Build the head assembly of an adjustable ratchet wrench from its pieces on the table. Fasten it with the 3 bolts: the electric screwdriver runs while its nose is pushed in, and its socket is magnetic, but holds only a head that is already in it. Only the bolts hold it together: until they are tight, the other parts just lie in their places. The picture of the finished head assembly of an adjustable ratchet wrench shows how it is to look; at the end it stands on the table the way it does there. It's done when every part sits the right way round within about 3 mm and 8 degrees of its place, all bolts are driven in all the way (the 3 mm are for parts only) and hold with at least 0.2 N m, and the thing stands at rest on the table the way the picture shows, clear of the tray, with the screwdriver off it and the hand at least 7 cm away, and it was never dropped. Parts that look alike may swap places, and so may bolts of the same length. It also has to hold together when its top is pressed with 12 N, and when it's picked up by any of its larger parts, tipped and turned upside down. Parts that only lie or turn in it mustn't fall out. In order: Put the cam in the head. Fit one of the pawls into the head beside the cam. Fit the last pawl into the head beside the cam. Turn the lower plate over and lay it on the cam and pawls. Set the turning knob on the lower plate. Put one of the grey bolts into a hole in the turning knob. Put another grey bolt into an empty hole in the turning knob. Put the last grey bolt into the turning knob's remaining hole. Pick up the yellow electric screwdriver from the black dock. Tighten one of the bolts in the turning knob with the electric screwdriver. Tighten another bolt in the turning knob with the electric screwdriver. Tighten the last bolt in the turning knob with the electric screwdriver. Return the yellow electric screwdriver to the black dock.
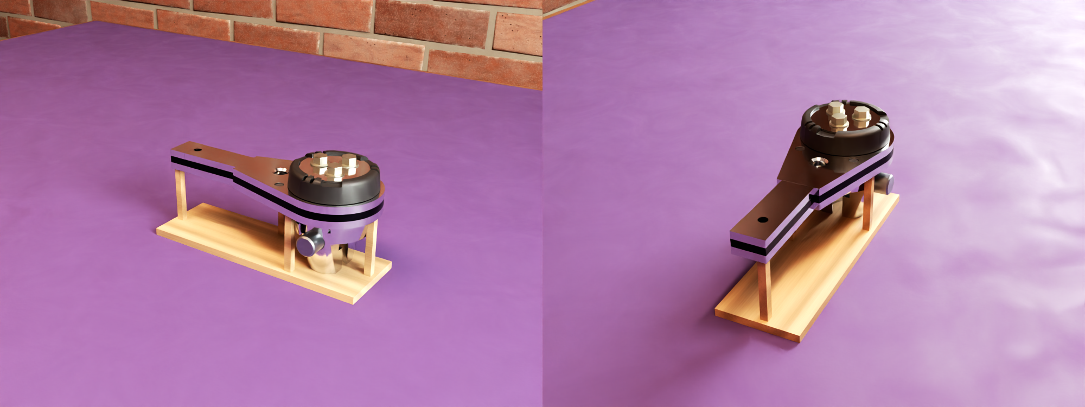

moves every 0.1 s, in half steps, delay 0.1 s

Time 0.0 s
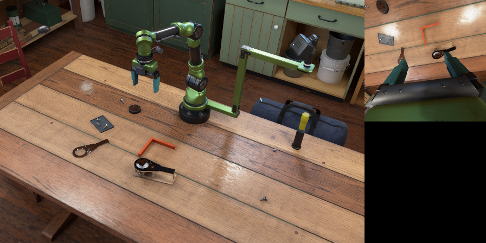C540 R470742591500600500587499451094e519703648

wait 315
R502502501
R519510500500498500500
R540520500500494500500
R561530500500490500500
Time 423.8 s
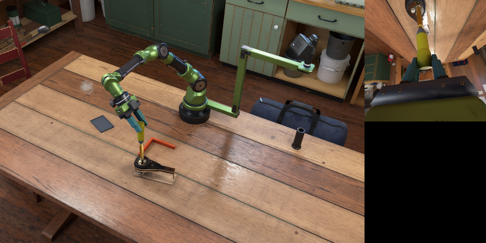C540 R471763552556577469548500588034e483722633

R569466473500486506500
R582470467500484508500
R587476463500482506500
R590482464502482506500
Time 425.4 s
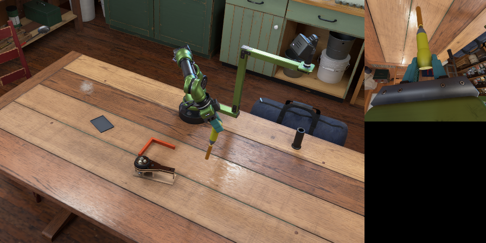C540 R549752542552586502494502600034e510717618

R601498522502480501500
R596496521502480499500
R595496523502480499500
R597496523502480499500
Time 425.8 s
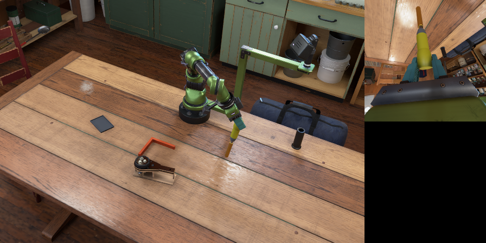C540 R573752548550586512478499597034e520718613

R600496526502480499500
R599496529501480498500
R597496535501480498500
R594500540501482498500
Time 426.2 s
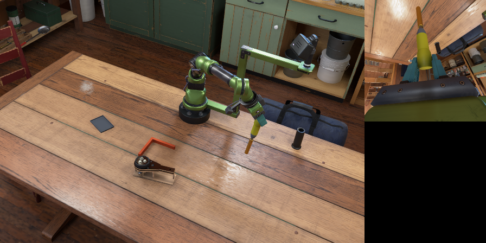C540 R595751554548585521463498593034e530721608

R593500543503482497500
R592502541503480497500
R590502542503480497500
R589502546503480495500
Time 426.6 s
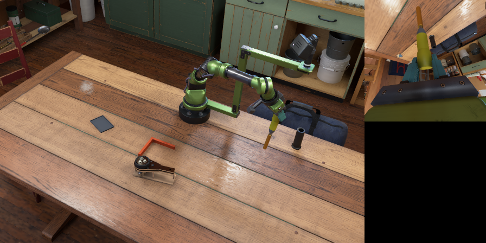C540 R612752562546584528451497587034e539724606

R585506553503480495500
R581510561503482495500
R579508568503482495500
R576504571503482495500
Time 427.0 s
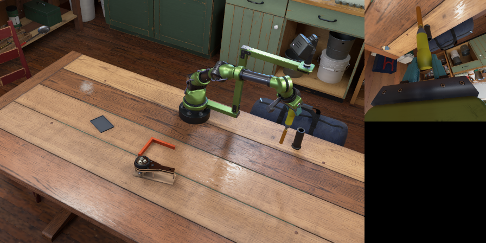C540 R633754576544582537438497578034e553729605

R569506575504482493500
R563508575504484493500
R556510569503486495500
R554508561503486495500
